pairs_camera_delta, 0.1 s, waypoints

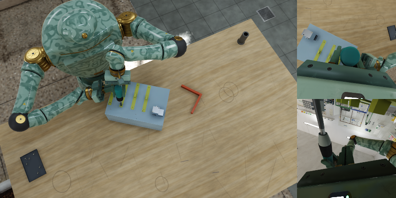R -158 -63 1222, 96 -23 -17, -6 -75 66, 2. L -138 -22 1153, -3 76 65, -100 0 -4, 33. Base. Camera 1384, 0 -32 -95

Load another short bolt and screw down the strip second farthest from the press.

R: position x=+0 y=+1 z=+0 rotation rx=+0.7 ry=-0.5 rz=-0.4 grip=-2 | L: position x=+1 y=+1 z=+1 rotation rx=+0.6 ry=-0.1 rz=+0.0 grip=-32 | base forward=+0 left=-1 turn_left=+0.0
